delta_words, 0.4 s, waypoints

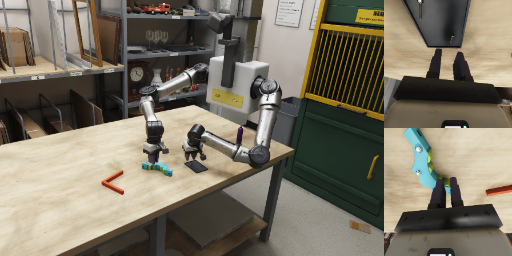R -141 758 1344, 0 100 0, -63 1 -78, 13. L 44 786 1459, -12 94 32, -92 1 -38, 27. Base. Camera 834, 3 39 92, 100 -7 0

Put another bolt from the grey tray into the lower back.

R right 0 tipaway 0 L down 2 away 1 tipaway 1 close 16 B500500500
